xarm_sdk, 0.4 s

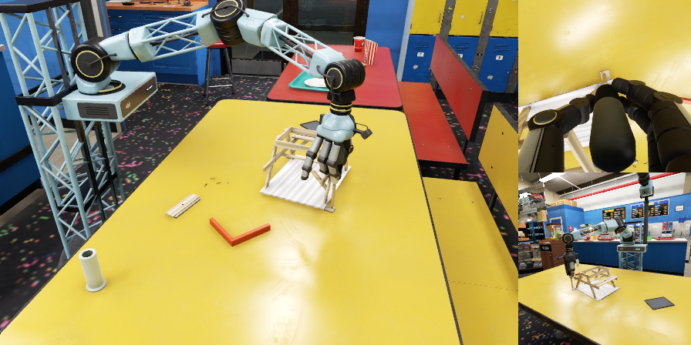R 897 -258 151, -2 -1 -100, -63 -77 2, 24, tips 0 -22 175, 30 18 177, 0 26 178, -30 95 176. Base. Camera 826 -1326 729, -12 86 -49, 99 14 -1
arm.set_servo_cartesian([896.9, -257.5, 151.4, 178.8, 0.5, -39.3])
arm.set_gripper_position(134)
arm.move_thumb(0.0, -21.7, 175.3)
arm.move_index(30.3, 18.5, 177.3)
arm.move_middle(0.0, 25.7, 177.7)
arm.move_ring(-30.3, 94.6, 176.2)
base.move(0.0, 0.0, 0.0)

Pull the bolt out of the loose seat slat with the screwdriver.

arm.set_servo_cartesian([896.7, -257.5, 153.4, 178.8, 0.4, -39.3])
arm.set_gripper_position(51)
arm.move_thumb(0.0, 1.6, 165.8)
arm.move_index(30.3, -0.6, 169.3)
arm.move_middle(0.0, 4.9, 170.7)
base.move(0.0, 0.1, 0.0)
